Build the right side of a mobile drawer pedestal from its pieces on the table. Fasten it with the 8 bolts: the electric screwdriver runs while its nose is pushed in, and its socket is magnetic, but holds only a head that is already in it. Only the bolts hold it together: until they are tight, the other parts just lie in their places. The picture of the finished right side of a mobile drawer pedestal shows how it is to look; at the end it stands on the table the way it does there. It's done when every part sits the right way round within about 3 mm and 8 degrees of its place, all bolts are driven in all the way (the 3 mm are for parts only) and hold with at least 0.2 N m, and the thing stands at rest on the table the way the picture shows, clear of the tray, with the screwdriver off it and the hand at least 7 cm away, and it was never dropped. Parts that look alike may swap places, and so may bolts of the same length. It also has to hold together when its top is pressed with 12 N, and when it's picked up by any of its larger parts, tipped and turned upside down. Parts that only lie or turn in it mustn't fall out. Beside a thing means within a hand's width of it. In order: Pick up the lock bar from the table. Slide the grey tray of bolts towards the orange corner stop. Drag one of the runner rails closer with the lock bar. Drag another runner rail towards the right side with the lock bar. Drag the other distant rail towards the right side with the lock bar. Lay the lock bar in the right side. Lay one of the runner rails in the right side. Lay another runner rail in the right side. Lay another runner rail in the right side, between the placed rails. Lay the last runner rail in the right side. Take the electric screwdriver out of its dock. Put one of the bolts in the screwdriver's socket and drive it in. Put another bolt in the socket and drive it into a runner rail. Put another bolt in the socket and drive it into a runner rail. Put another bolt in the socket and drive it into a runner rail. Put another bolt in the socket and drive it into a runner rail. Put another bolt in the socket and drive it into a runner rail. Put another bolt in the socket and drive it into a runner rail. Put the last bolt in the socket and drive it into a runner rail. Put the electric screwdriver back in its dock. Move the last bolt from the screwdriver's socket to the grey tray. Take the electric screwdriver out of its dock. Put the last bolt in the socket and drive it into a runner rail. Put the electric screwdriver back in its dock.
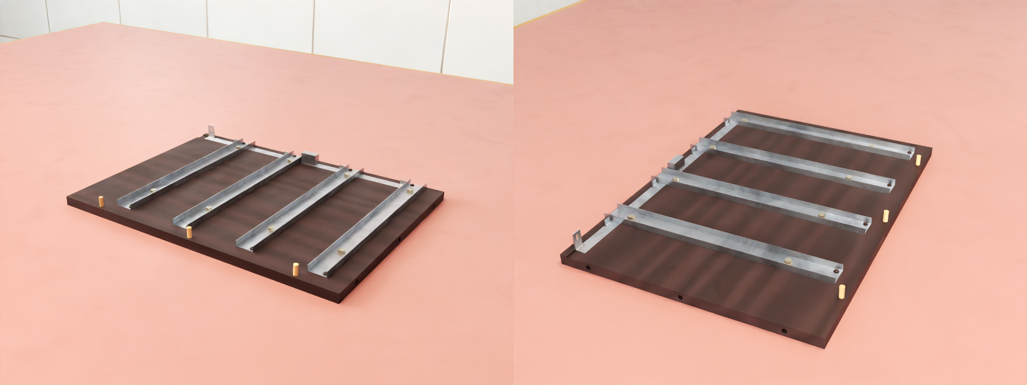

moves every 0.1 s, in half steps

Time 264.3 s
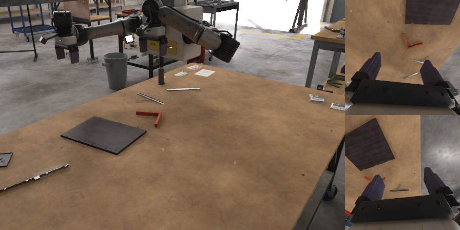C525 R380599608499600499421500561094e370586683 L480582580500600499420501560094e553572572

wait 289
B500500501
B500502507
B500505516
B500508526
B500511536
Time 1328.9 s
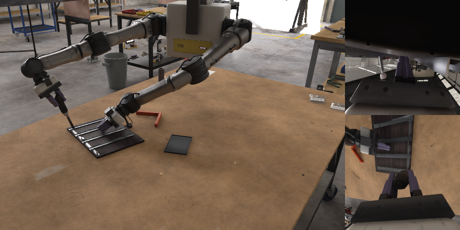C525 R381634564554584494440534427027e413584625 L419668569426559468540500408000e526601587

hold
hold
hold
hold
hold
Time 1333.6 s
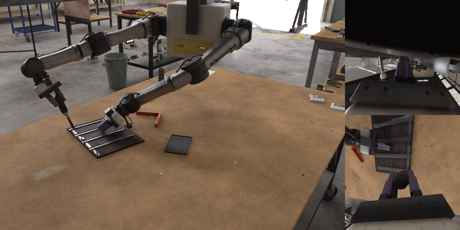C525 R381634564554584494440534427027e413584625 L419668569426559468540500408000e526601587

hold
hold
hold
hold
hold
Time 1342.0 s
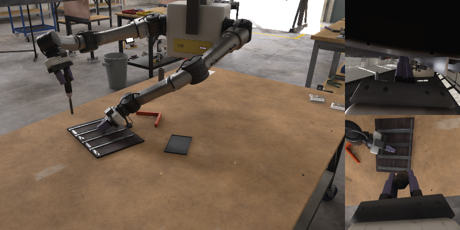C525 R388613573539588474437505422027e389590664 L419668569426559468540500408000e526601587

hold
hold
hold
hold
hold
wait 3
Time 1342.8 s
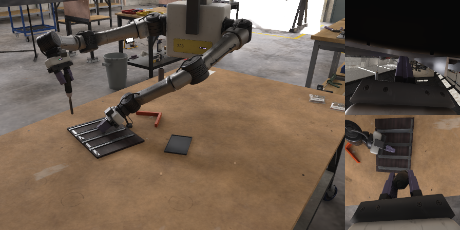C525 R388613573539588474437505422027e389590664 L419668569426559468540500408000e526601587

hold
hold
hold
hold
hold
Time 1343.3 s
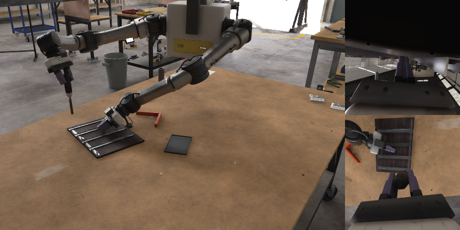C525 R388613573539588474437505422027e389590664 L419668569426559468540500408000e526601587

hold
hold
hold
hold
hold
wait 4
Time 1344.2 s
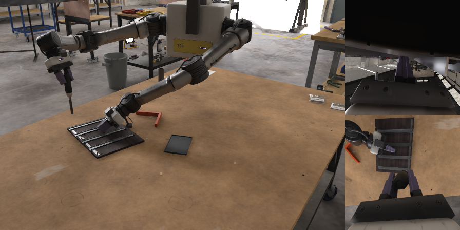C525 R388613573539588474437505422027e389590664 L419668569426559468540500408000e526601587

hold
hold
hold
hold
hold
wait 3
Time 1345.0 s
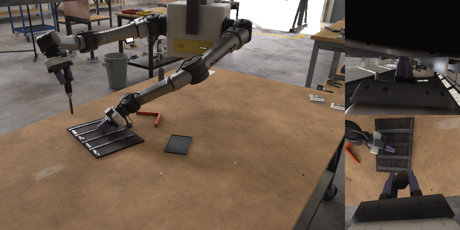C525 R388613573539588474437505422027e389590664 L419668569426559468540500408000e526601587

hold
hold
hold
hold
hold
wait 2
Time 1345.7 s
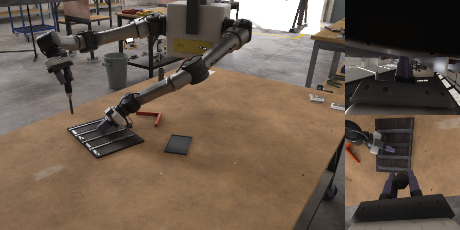C525 R388613573539588474437505422027e389590664 L419668569426559468540500408000e526601587

hold
hold
hold
hold
hold
